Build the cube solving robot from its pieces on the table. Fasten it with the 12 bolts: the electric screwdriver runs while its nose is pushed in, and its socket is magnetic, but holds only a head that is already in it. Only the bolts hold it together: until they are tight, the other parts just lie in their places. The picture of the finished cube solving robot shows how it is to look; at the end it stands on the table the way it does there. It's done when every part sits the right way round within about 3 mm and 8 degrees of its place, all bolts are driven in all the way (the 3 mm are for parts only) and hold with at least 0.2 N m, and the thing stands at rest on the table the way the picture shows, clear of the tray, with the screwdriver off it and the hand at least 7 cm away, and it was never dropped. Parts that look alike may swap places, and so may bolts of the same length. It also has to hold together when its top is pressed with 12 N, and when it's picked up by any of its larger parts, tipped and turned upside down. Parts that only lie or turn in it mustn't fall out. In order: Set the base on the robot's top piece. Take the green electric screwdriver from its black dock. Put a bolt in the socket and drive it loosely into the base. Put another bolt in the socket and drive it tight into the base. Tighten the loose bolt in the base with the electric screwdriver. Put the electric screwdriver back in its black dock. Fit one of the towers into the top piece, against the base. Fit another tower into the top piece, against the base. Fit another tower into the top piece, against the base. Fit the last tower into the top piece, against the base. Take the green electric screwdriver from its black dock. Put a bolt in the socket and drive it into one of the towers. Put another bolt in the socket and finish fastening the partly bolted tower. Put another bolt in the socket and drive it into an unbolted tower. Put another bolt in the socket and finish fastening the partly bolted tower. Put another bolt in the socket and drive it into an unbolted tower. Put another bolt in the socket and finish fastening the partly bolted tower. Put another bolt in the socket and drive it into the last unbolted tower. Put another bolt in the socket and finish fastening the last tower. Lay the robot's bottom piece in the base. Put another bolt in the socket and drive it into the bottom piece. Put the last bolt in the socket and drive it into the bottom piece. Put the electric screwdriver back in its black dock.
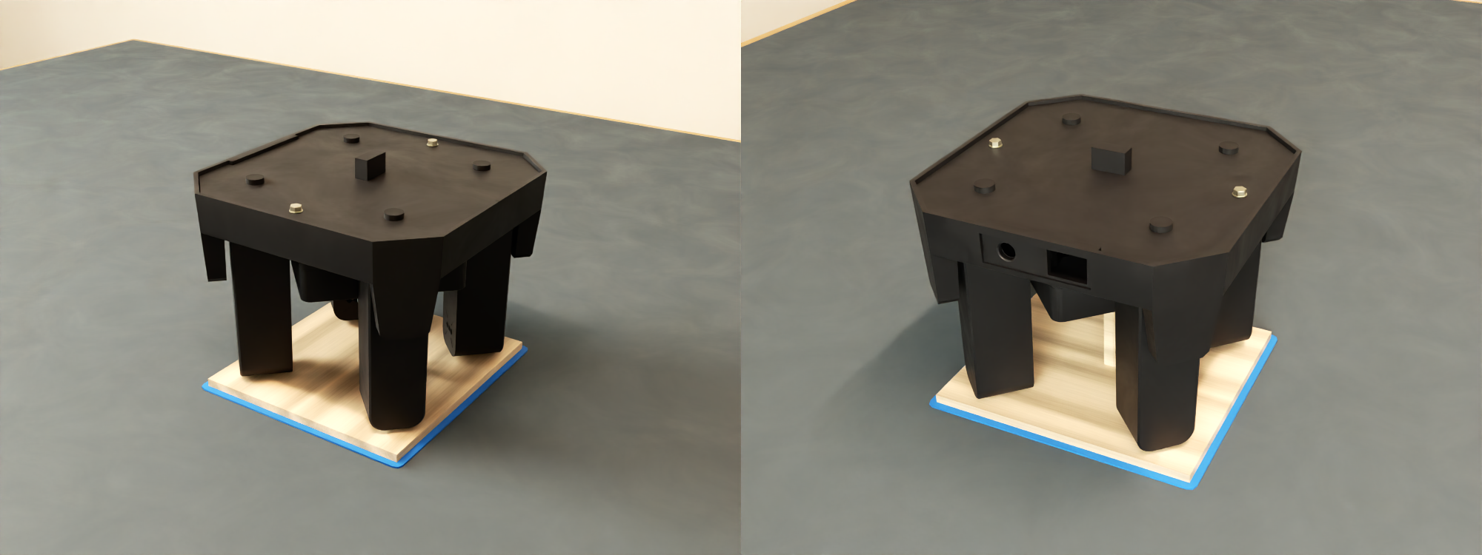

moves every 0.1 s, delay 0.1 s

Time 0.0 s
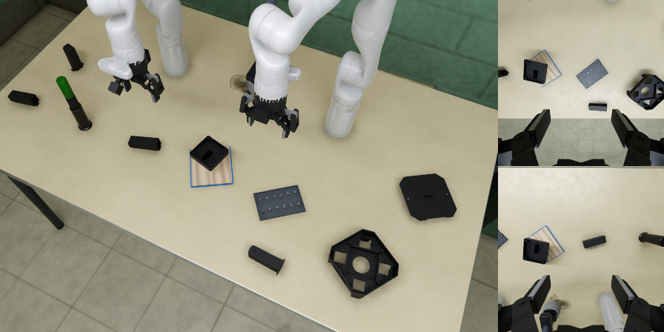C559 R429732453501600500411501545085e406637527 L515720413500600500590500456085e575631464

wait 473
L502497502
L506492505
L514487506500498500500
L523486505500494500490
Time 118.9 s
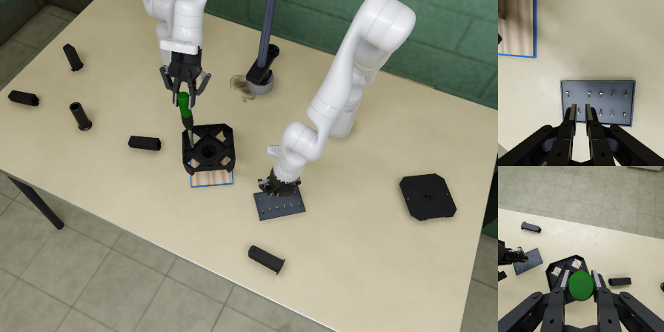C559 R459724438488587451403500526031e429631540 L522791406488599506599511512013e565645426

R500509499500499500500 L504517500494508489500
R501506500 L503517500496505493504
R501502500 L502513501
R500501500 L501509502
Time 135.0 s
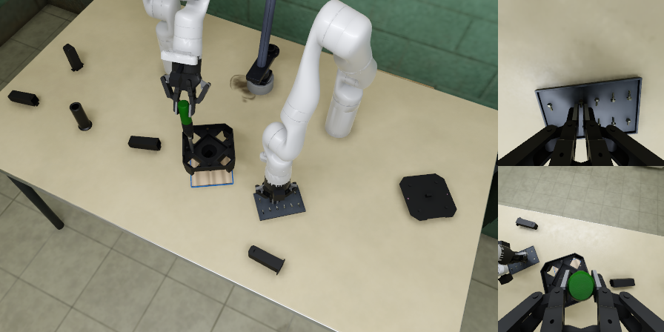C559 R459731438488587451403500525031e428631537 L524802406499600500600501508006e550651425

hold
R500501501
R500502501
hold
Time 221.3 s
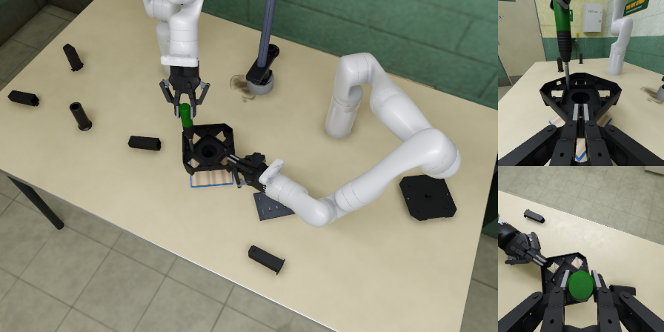C559 R460733438495586450401500510030e431631541 L491773424426520564565500576005e605701381

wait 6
R499506501500499500500
R499504501500496500500
R499502501500496499500
R499501501500498499500
R500499502
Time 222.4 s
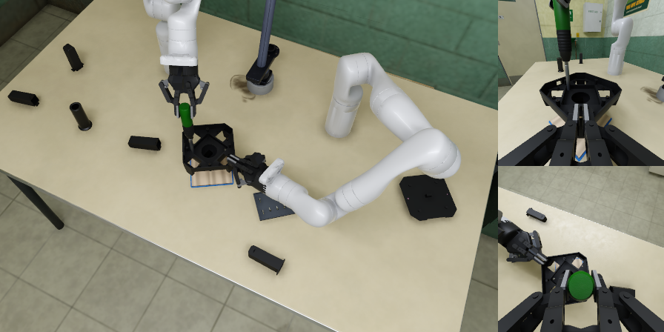C559 R460733437497586450400501506030e431631542 L491773424426520564565499576005e605701381

R500494501
R500492501
R501492500
hold
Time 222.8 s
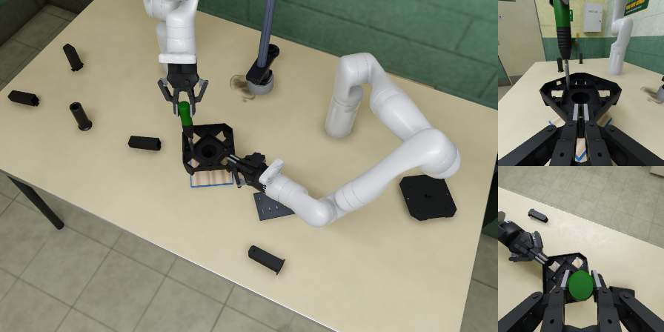C559 R460730438498586450400501506030e431630544 L491773424426520564565499576005e605701381

hold
hold
hold
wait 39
R500496500 L500501500
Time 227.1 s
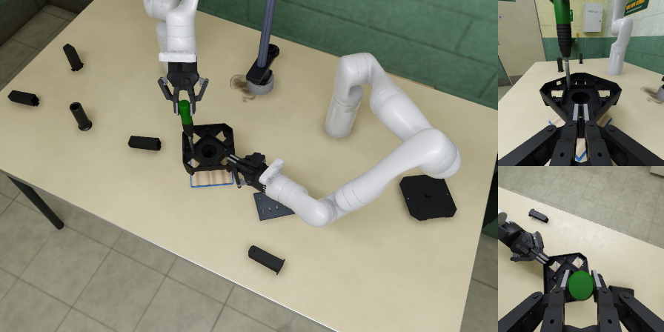C559 R460730438498586450400501506030e431630544 L491773424426520564565499576005e605701381

R500492500 L500500500
R498483501 L501495497499500499500
R496476502 L503489493499500498505
R489468504501503500500 L508485485496500495500
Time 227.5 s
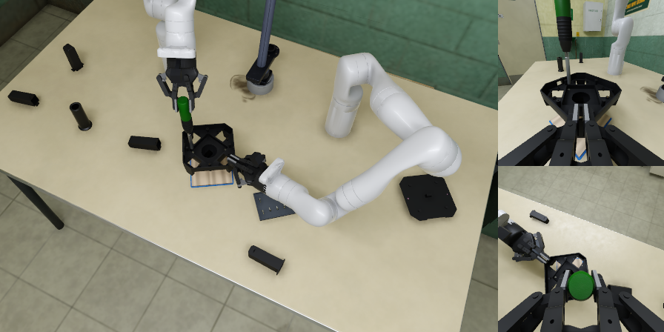C559 R459724438498586450400501506030e432630548 L492770423426522564565499576005e605697383

R480466509503507499500 L512486476493500490517
R469469514504513497500 L514491466489499484500
R461476518505519496500 L514496460486499479510
R455482519506524496500 L514501456483498475500
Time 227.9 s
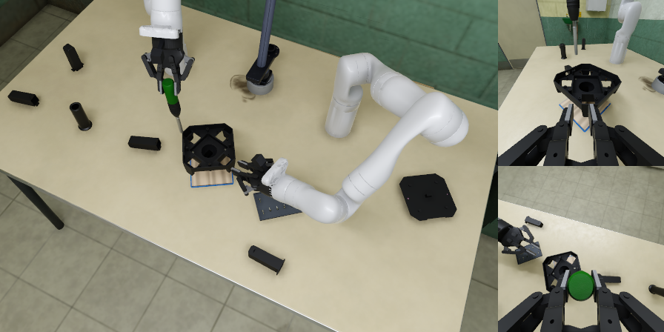C559 R447711444492589456403504524030e435630556 L498767409433547557563496577035e599675394

R453486520507527496500 L513506455482498473509
R452491521507529497500 L512509455481498473500
R453494521506530498500 L512511455480497473500
R452496522506531500500 L511514455479496473500
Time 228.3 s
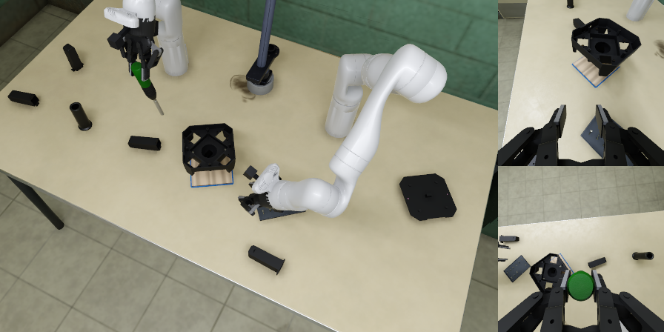C559 R427707453482593469421504561030e436630556 L504770390456582538558494581044e581658406

R452497523505531500500 L509517455479496473506
R451499523504530502500 L509521456480496474500
R451499522503530503500 L509524458481497477500
R450502522502530504500 L508529464484498482500
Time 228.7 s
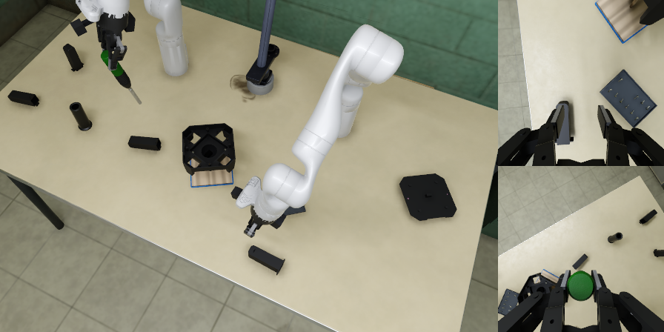C559 R407706462470594486455499589030e434630552 L508778371488599511551497586050e560657412

R450504522501530505500 L506531470488498487500
R451506522501529507500 L504528479493499492500
R452506522500529508500 L502523488
R453508521499527508500 L500515494498500499500
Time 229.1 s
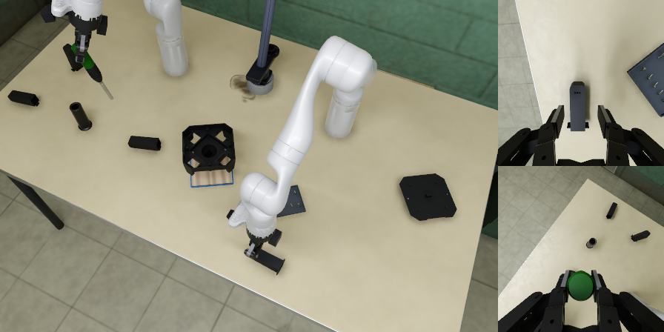C559 R385708472459591502498497600030e430630548 L510789361500600500550500587050e550663410

R454509521499524508500
R456515521499518507500 L499501500
R460520519499512505500
R468524515499506503500
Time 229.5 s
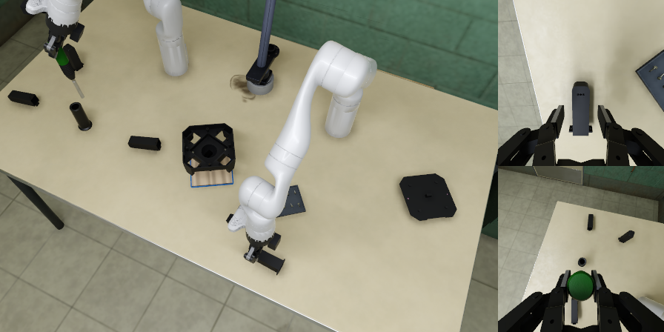C559 R364716482452587514528500596030e427631544 L510791361500600499550501587050e549663409

R477525511500502501500 L500500500
R487520506
R494515503500500500500
R499507500
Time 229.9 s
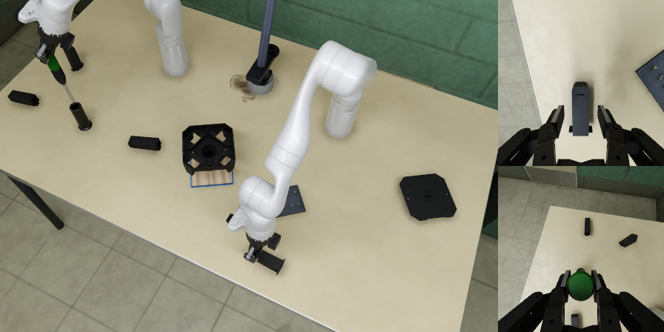C559 R359724484452586514529501596030e425631542 L510791361500600499550501587050e549663409

R501503500
R501500500
hold
hold
hold
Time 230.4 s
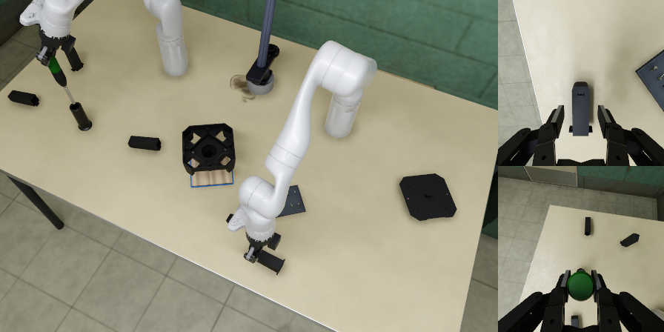C559 R359725484452586514529501596030e425631542 L510791361500600499550501587050e549663409

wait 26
R500500500
R500503499
R500510499
R500518500
R500526500
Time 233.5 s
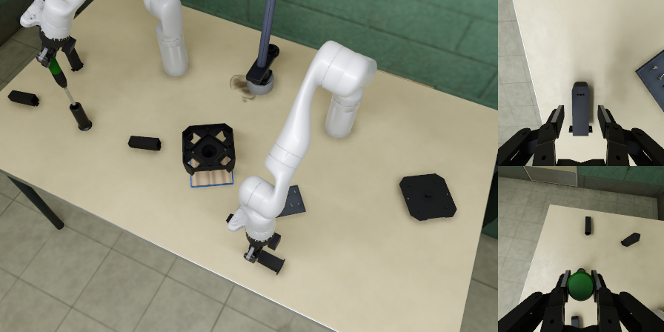C559 R359728484452586514529501596030e424631541 L510791361500600499550501587050e549663409

R500531500
R500534500
R501533500
R501530500
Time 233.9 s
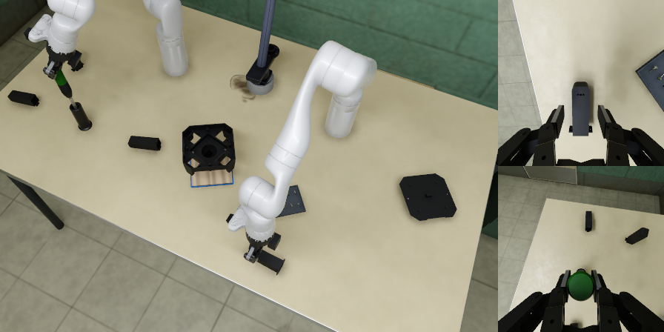C559 R359742484451586514529501596030e420633535 L510791361500600499550501587050e549663409

R500522500
R500515500
R501511500
R500508500
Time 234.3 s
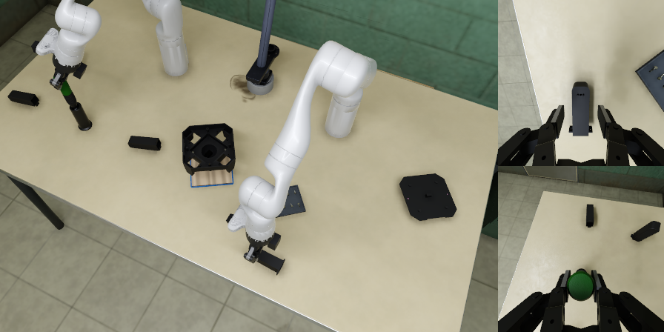C559 R359752484452586514529501596030e417634531 L510791361500600499550501587050e549663409

R500504499
R500502500
hold
R500500500
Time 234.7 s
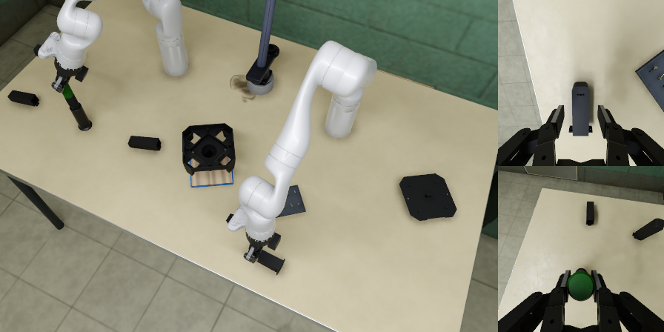C559 R359754484452586514529500596030e416634530 L510791361500600499550501587050e549663409

hold
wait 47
R500500500500500500525
L500502500
L500504500
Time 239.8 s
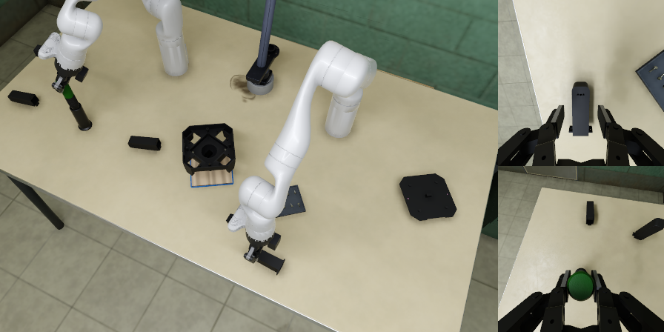C559 R359754484452587514529500596030e416634530 L510791361500600499550501587050e549663409

L500509500
L499513500500500500496
R501498500 L499517501
R503495499 L500518500
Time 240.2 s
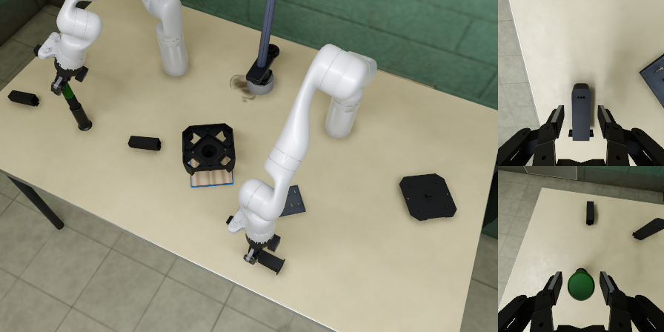C559 R359754484452586514529500596056e416634530 L509796361500600499550501587050e548666407

R506490498 L501515500
R508486498 L501512500
R509484497 L500507500
R509485497 L500503499500500500460
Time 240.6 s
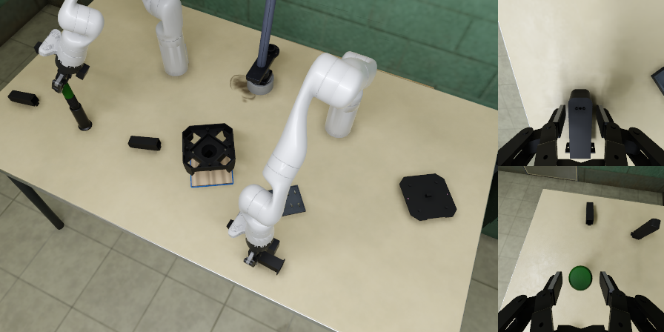C559 R361749483452586514529501596056e419633533 L510802361501600499550500587046e546669405

R507488498 L500501499500500500460
R504492498 L500500500500500500469
R502496499
hold
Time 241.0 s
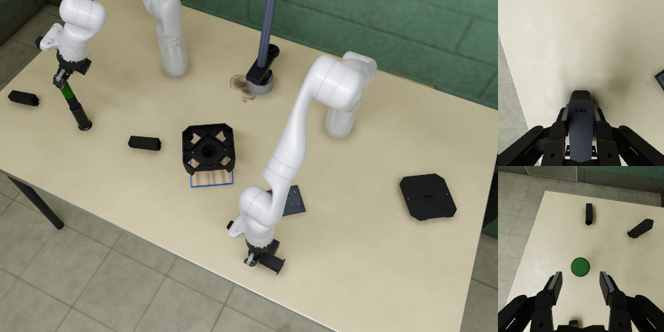C559 R364744482452586514529501596056e421633535 L510802361501600499550500587029e546669405

hold
hold
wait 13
R502496499 L500496500
R506490498 L500491500e499495505
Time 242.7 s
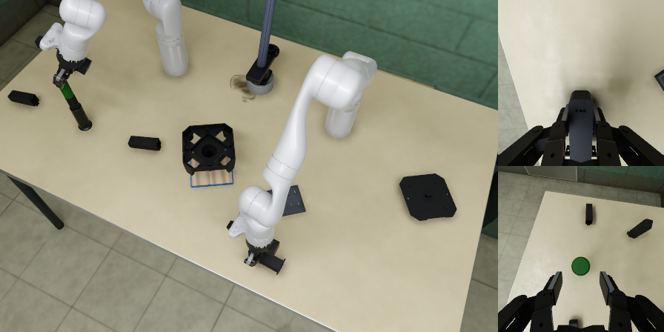C559 R364744482452586514529500596056e421633535 L510802361501600499550500587029e546669405

R513481496500498499500 L498481502500498501500
R521476494500495497494 L497474507502495501500
R531473490500491494500 L495470512504488503500
R538474488500489491486 L494472514506482505500
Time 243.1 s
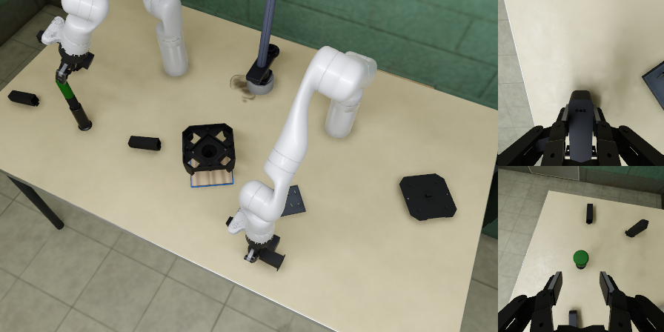C559 R373734480455589510521499598049e426631541 L508792364498600502541499591029e549663410

R543475486499486489500 L493476516508476506500
R546478486498483488493 L493480518511471507500
R549482484498482488500 L492483520513469507500
R550485483497482488493 L491485521513470506500
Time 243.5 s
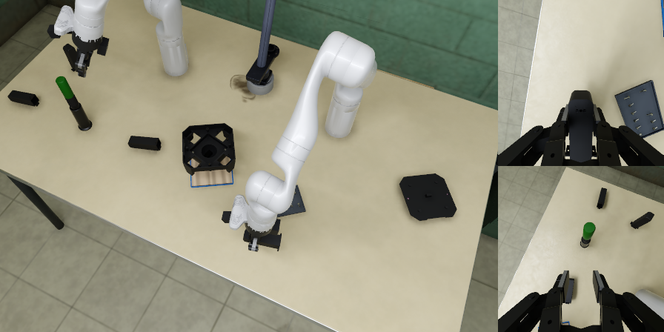C559 R390725475466594500501500600034e432630549 L506783370488599511508490599029e554658413

R551488483497482488500 L490487523514470505500
R550490482496481489493 L491488523516470504500
R551492482495481490500 L491489523517471503500
R552493483493481491500 L490489523518472503500
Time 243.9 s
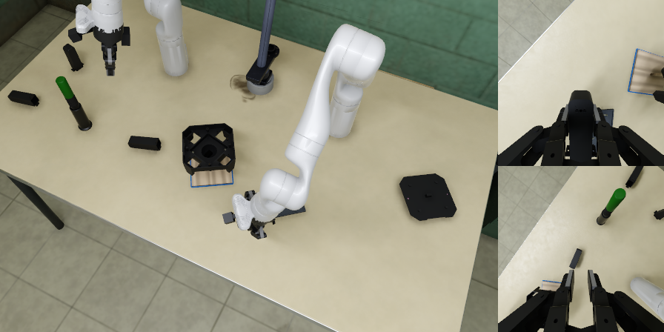C559 R412720467483598489474507596019e435630554 L501778380473594523466469589029e558656414

R553495483493481491500 L489490523519472502500
R554496481492481491495 L490490523520473500500
R552497480492481492500 L490490524521474499500
R552497481491481493500 L491491525522474499500
